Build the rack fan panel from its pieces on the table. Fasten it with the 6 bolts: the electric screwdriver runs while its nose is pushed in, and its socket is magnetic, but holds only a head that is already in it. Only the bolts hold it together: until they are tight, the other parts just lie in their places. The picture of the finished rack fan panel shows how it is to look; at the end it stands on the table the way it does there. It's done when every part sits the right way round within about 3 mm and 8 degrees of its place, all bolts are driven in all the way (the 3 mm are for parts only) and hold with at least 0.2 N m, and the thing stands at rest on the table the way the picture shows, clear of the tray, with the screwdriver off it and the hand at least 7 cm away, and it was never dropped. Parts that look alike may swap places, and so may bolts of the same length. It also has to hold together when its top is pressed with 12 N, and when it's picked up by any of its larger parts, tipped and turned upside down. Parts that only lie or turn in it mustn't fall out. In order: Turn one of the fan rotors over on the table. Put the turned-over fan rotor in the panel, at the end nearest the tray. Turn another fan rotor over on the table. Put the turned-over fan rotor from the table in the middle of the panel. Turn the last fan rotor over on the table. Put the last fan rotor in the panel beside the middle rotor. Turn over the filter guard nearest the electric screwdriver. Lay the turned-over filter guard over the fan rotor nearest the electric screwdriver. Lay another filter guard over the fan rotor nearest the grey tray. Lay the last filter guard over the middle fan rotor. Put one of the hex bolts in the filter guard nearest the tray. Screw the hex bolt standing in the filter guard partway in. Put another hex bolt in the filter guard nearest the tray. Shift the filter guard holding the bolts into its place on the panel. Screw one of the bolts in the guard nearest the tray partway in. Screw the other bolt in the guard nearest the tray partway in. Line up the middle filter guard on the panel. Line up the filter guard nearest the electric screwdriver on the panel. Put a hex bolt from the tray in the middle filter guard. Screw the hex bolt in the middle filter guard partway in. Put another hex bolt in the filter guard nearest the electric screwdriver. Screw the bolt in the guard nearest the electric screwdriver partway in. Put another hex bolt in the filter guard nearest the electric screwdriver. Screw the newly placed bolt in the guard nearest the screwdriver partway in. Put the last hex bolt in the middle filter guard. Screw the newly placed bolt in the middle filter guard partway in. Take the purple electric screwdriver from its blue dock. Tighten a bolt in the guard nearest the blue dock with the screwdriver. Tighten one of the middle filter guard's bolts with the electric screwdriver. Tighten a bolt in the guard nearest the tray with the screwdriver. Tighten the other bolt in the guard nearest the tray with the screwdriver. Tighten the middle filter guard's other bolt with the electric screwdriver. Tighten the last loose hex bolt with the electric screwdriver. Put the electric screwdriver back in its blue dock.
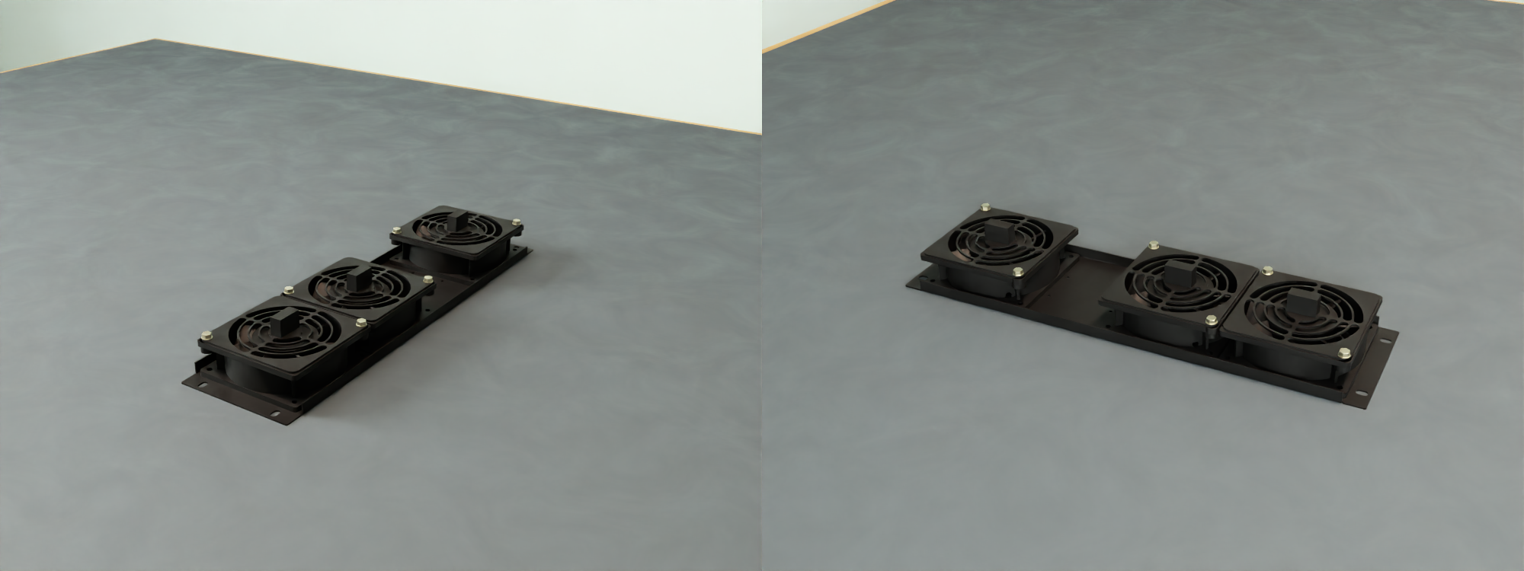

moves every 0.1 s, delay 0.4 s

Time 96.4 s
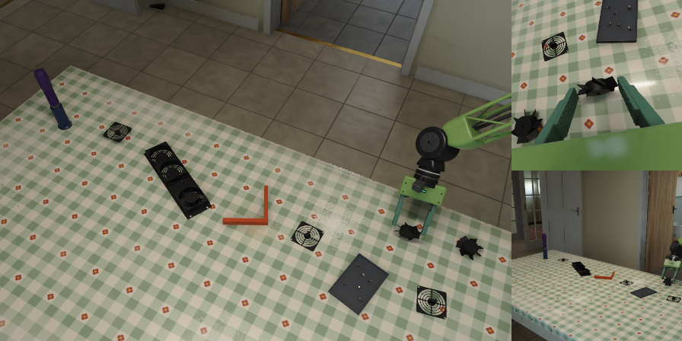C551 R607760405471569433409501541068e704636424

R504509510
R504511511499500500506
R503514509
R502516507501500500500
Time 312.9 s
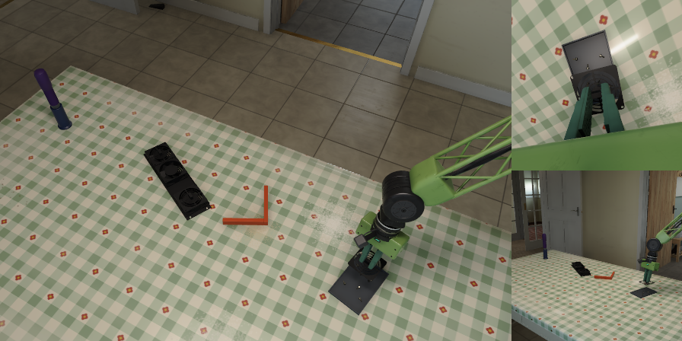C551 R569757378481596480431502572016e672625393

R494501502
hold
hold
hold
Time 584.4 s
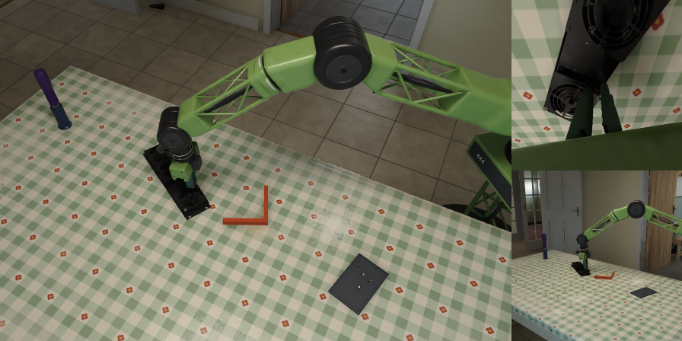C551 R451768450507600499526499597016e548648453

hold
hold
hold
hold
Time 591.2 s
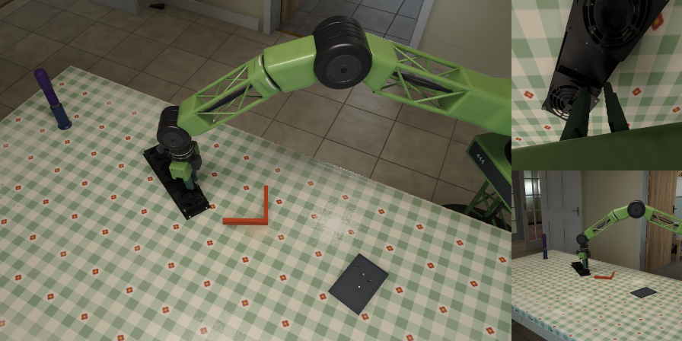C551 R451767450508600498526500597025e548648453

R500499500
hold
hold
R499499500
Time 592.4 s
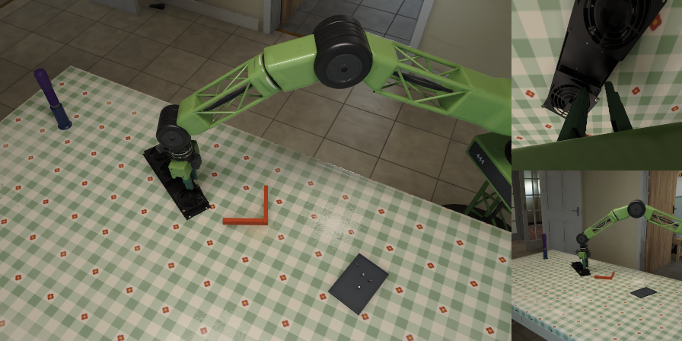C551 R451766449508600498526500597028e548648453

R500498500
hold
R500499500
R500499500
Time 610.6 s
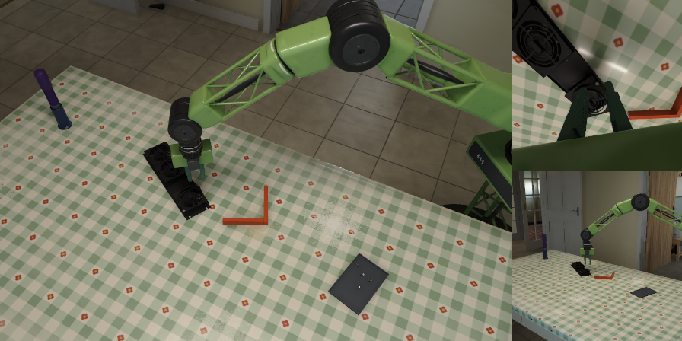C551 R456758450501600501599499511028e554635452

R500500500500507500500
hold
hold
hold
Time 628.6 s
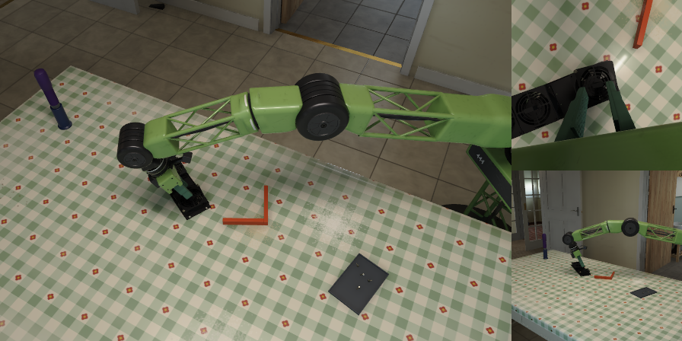C551 R452758438542590507540488409032e539679442

R503507500
R501507500
hold
R501501500
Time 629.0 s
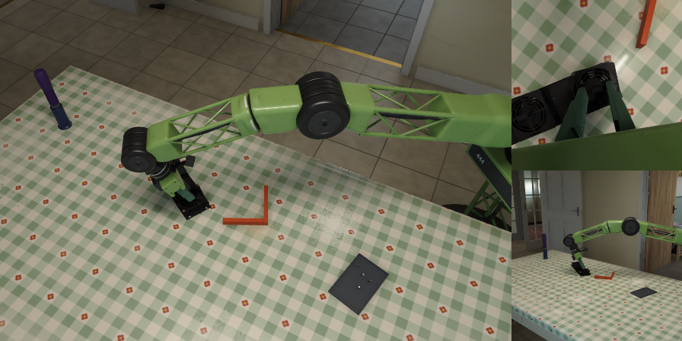C551 R453762438542590507539489409032e539676442

R501501500500500500492
hold
hold
hold
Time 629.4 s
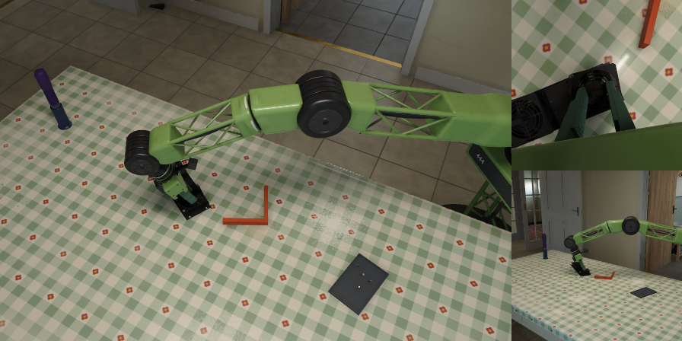C551 R454765438542591508540489409032e539676442

hold
hold
hold
hold
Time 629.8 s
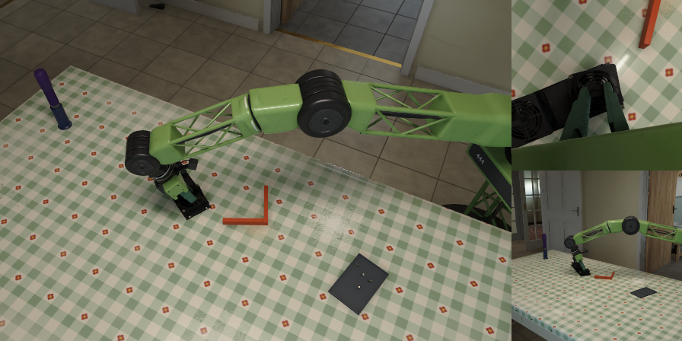C551 R455765438542591508540489409023e539676441

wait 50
R500500500500500500496
hold
R500500500500500500476
hold
hold
hold
R500500501
hold
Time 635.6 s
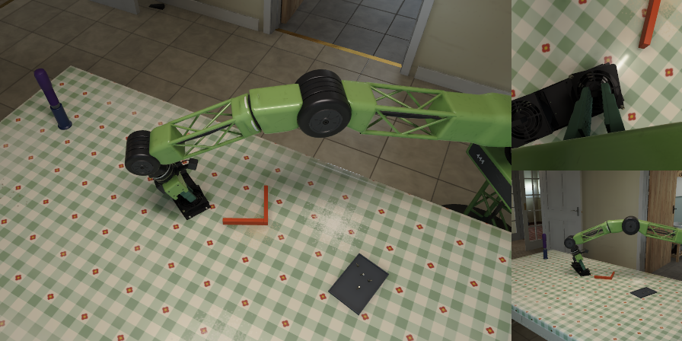C551 R455765438542591508540489409018e539676441

hold
hold
hold
hold
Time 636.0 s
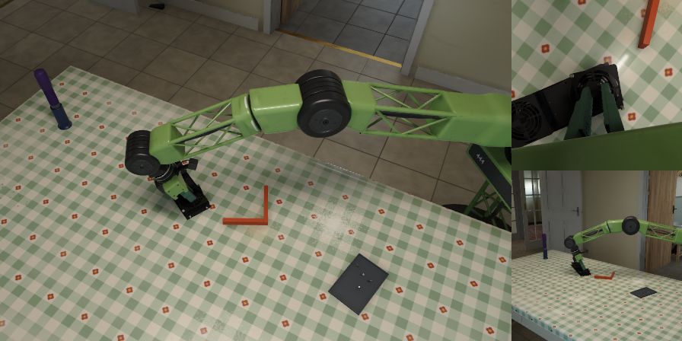C551 R455765438542590507539489409017e539676442

hold
hold
hold
hold
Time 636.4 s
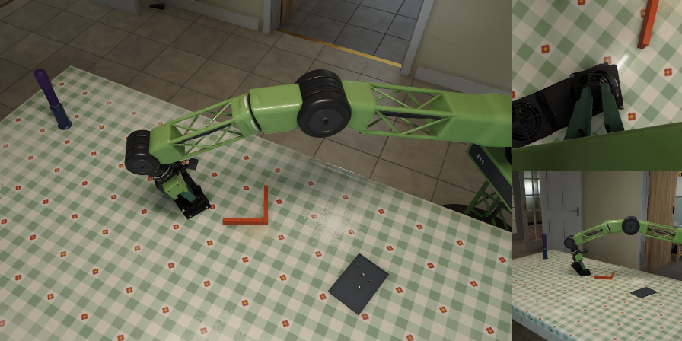C551 R455765438542590507539489408017e539676442

hold
hold
hold
hold
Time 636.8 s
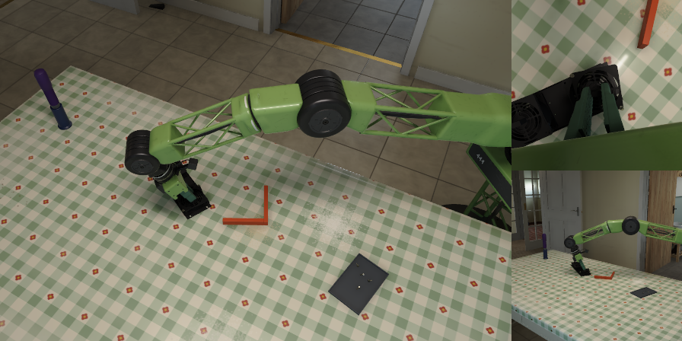C551 R455765438542590507539489408017e539676442

hold
hold
hold
hold
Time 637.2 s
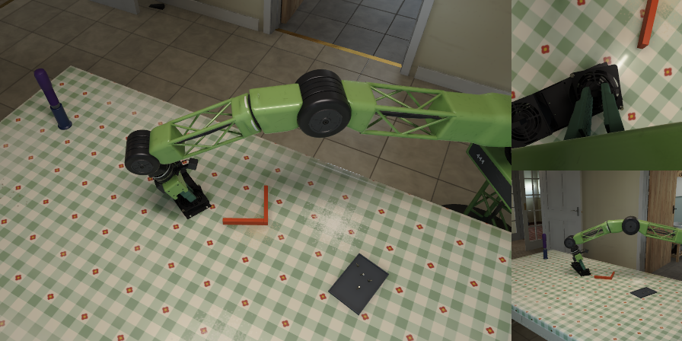C551 R455765438542590507538489408017e539676442

hold
hold
hold
hold
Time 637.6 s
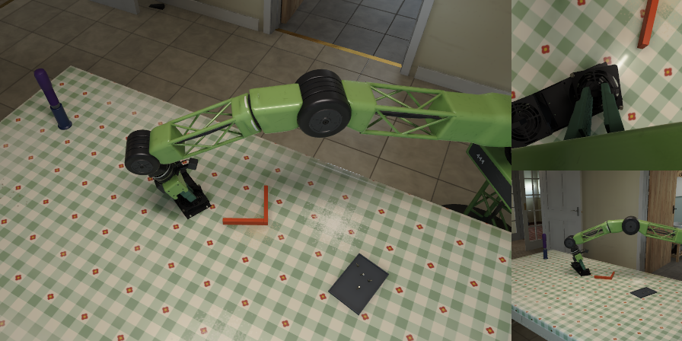C551 R455765438542590507538489408017e539676442

hold
hold
hold
hold
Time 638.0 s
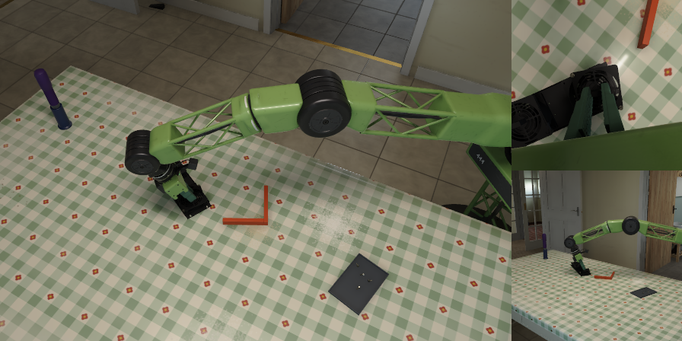C551 R455765438542590507538489408017e539676442

hold
hold
hold
hold
hold
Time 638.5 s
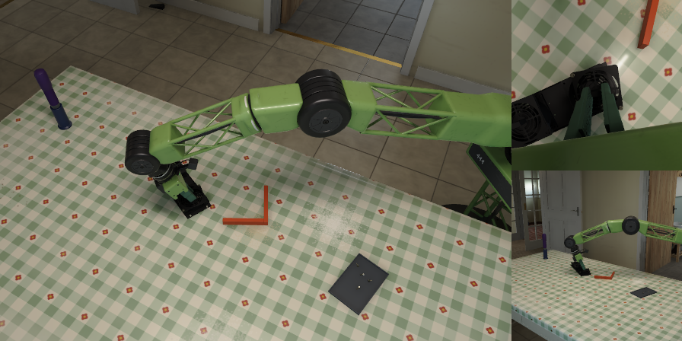C551 R455765438542590507538489408017e539676442

hold
hold
hold
hold
hold
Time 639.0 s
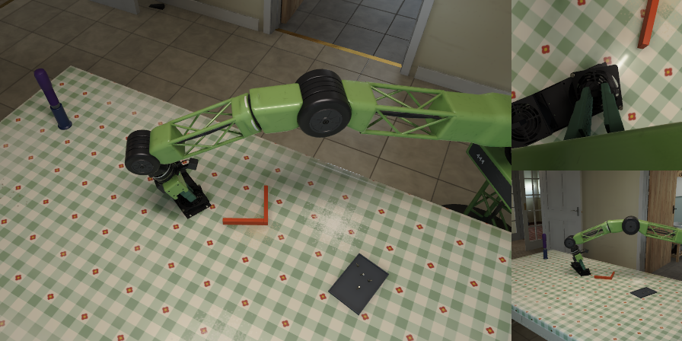C551 R455765438542590507538489408017e539676442

hold
hold
hold
hold
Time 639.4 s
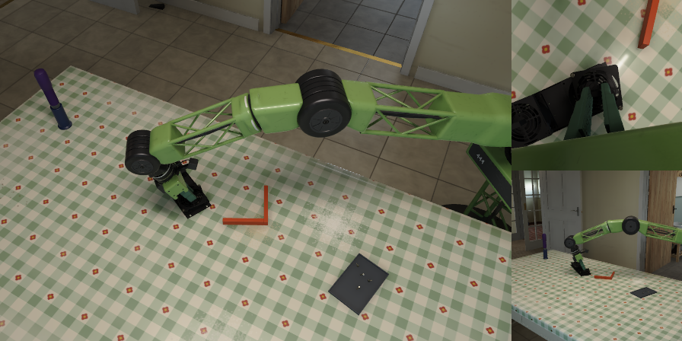C551 R455765438542590507539489408017e539675442

hold
hold
hold
hold
hold
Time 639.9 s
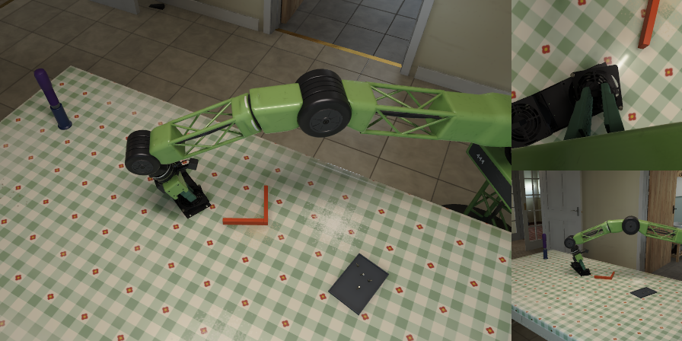C551 R455765438542590507539489408017e539675442

hold
hold
hold
hold
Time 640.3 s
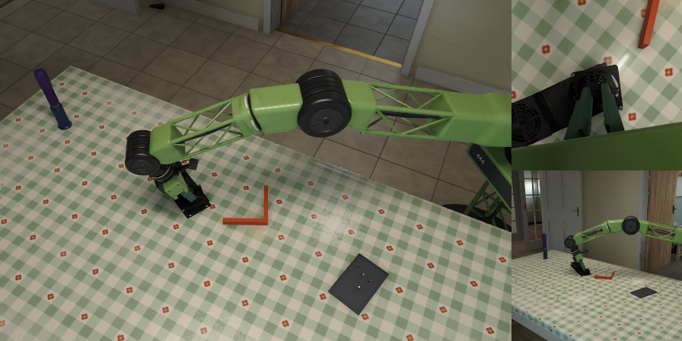C551 R455765438542590507539489408017e539675442

hold
hold
hold
hold
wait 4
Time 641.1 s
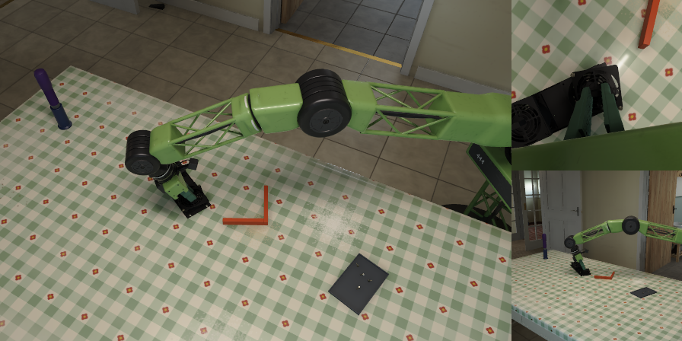C551 R455765438542591507539489408017e540675442

hold
hold
hold
hold
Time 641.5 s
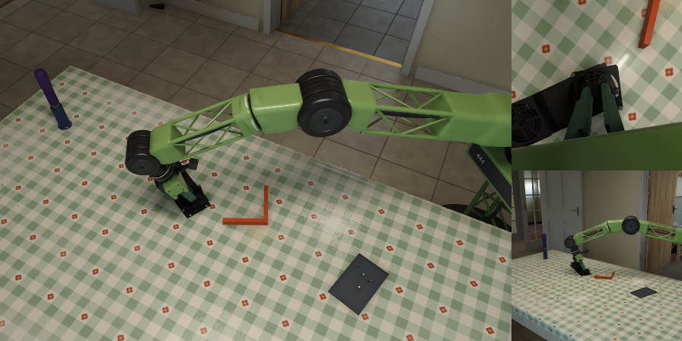C551 R455765438542591507539489408017e540675442

R499500500499499499500
R499499500499499498500
R500499500499499498500
R501499500498499497500
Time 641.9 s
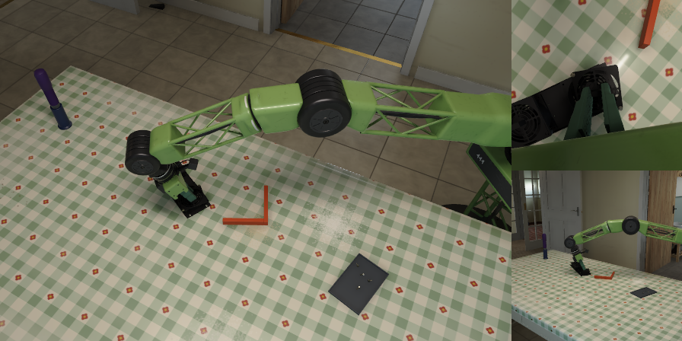C551 R455765438542591507539490408017e539675442

R501498500498499497500
hold
hold
R501499499
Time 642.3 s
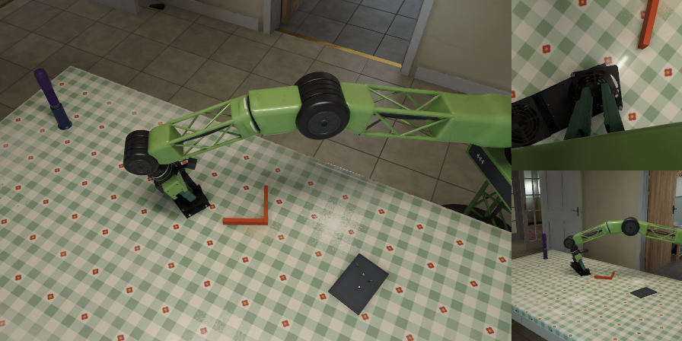C551 R455764438544590507539488409017e539678442

hold
hold
hold
R501500500
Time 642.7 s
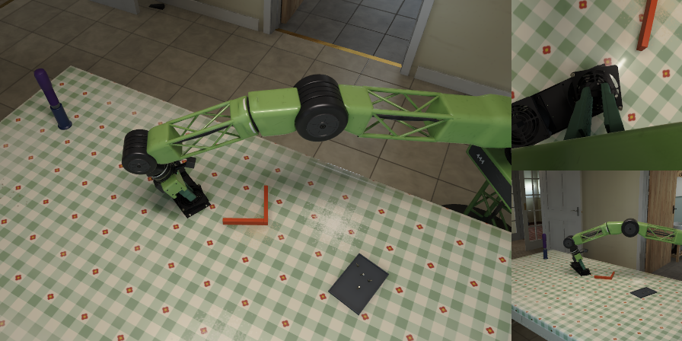C551 R455764438546589506539486409017e538680442

hold
hold
R500499499
hold
hold
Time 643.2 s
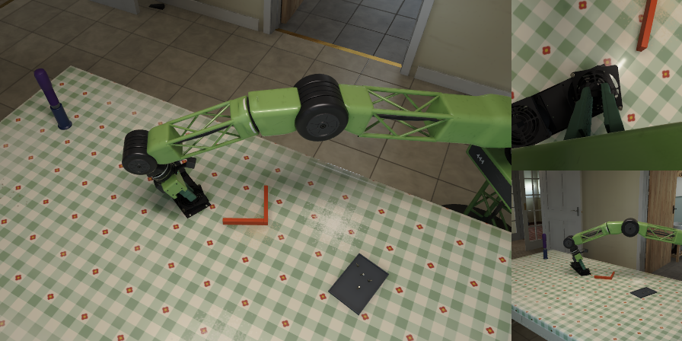C551 R455764438546589506539486409017e539679442

hold
hold
hold
hold
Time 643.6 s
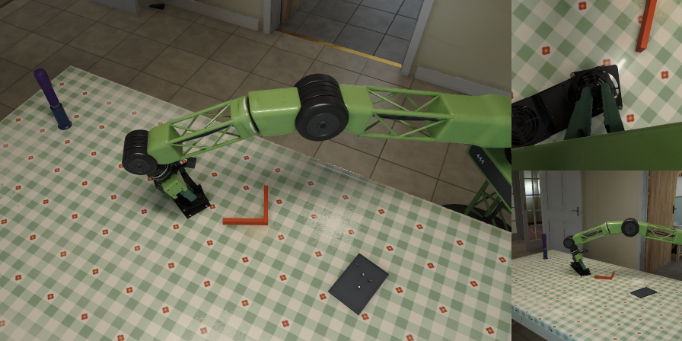C551 R455764438546589506539486409017e539679442

hold
hold
hold
hold
hold
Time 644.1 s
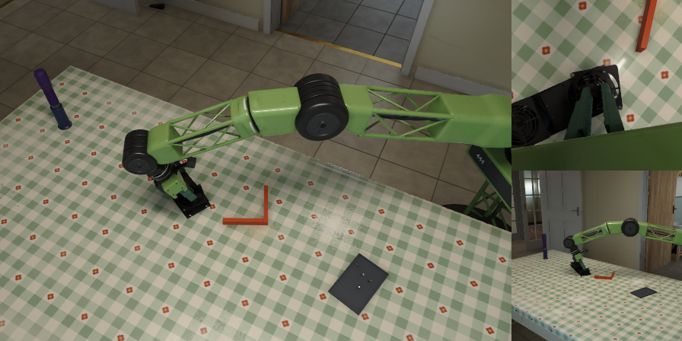C551 R455764438546589506539486409017e539679442

hold
hold
hold
hold
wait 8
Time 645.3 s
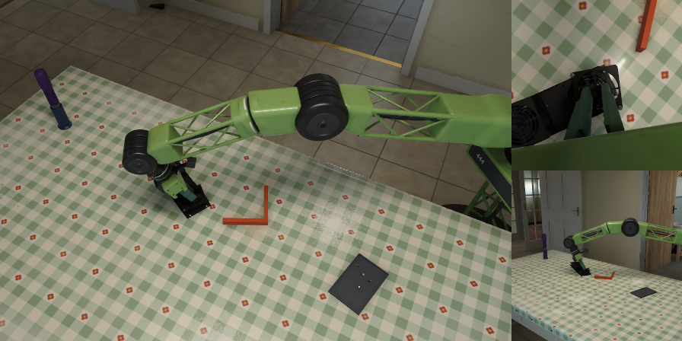C551 R455764438546589506539486409017e539679442

hold
hold
hold
hold
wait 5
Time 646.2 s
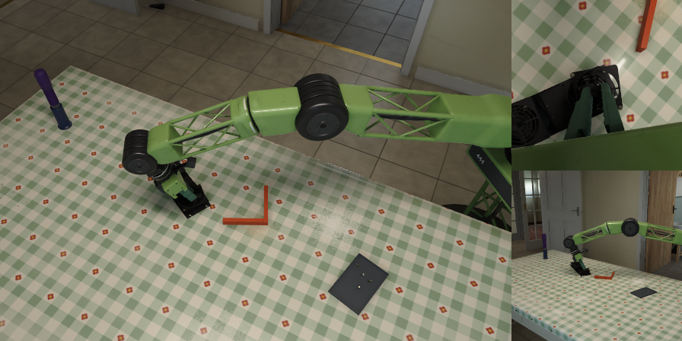C551 R455764438546589506539486409017e539679442

hold
hold
hold
hold
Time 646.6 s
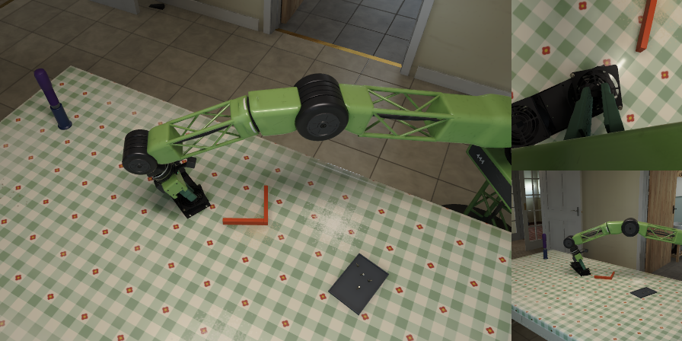C551 R455764438546589506539486409017e539679442

hold
hold
hold
hold
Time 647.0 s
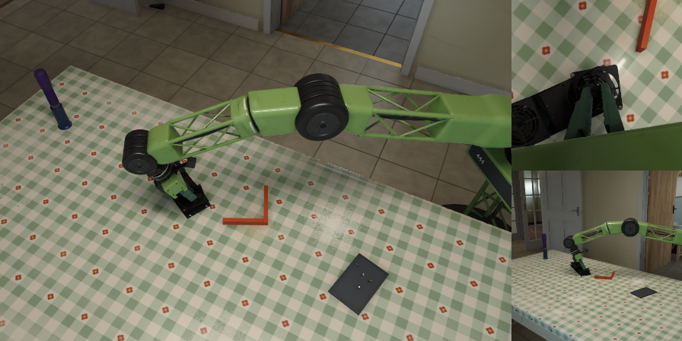C551 R455764438546589506539486409017e539679442

hold
hold
hold
hold
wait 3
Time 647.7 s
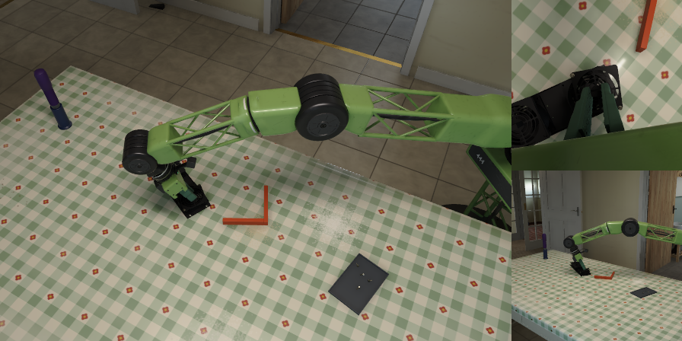C551 R455764438546589506539486409017e539679442

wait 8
R501500500
R501499500
hold
R501499500
R502499499
R502498499
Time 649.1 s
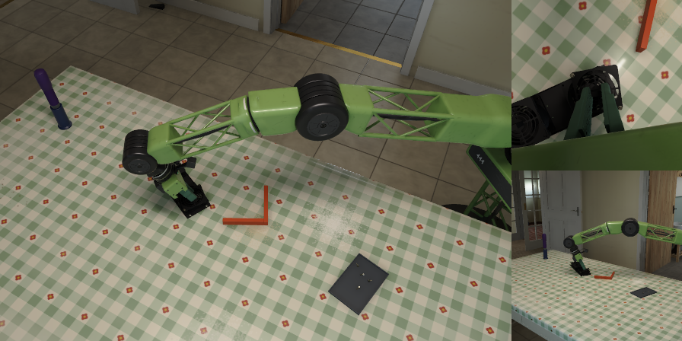C551 R455764438546589506539486409017e539679442

hold
R500500500
R500499501
hold
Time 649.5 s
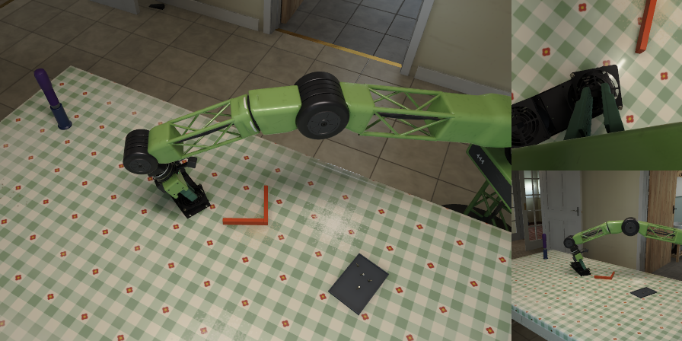C551 R456764438546589506539486409017e539677442

R500498500
hold
R500499499
hold
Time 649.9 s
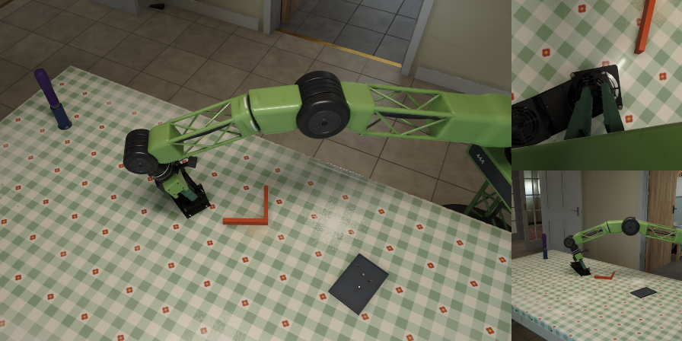C551 R456763438546589506539486409017e539677442

hold
hold
hold
hold
hold
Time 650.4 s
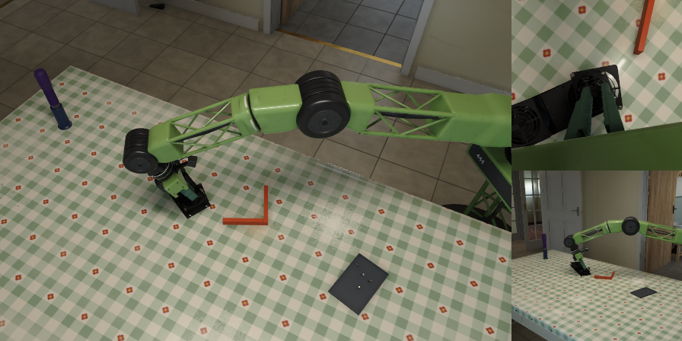C551 R456763438546589506539486409017e539677442

hold
hold
hold
hold
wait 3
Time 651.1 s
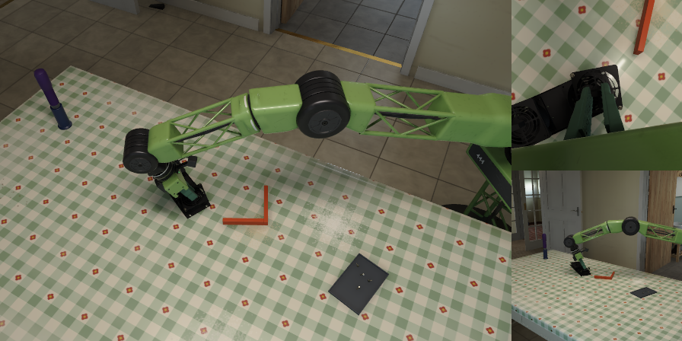C551 R456763438546589506539486409017e539677442

hold
hold
hold
hold
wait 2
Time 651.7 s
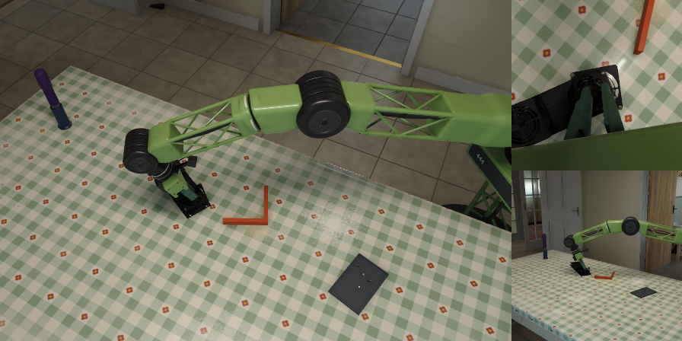C551 R456763438546589506539486409017e539677442

hold
hold
hold
hold
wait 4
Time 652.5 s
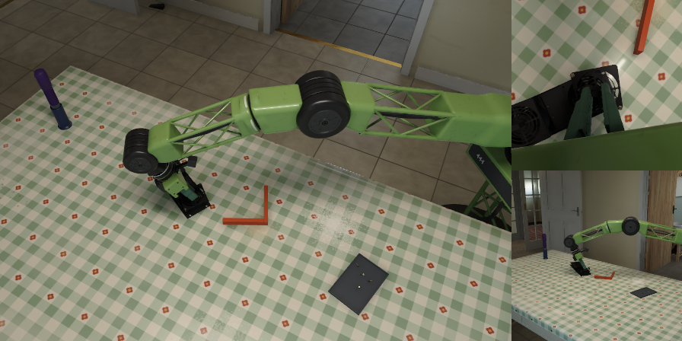C551 R456763438546589506539486409017e539677442

hold
hold
hold
hold
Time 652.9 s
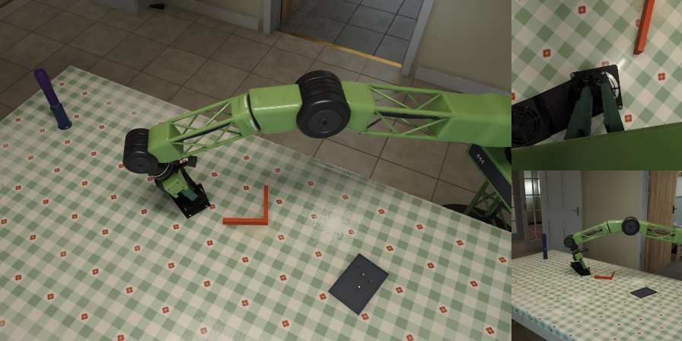C551 R456763438546589506539486409017e539677442

hold
hold
hold
hold
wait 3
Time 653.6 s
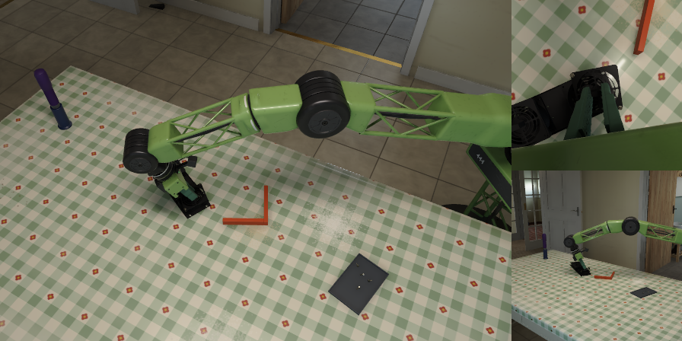C551 R456763438546589506539486409017e539677442

hold
hold
hold
hold
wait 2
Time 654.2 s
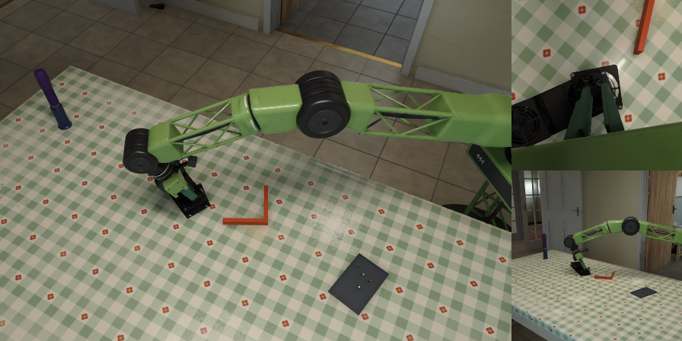C551 R456763438546589506539486409017e539677442

hold
hold
hold
hold
hold
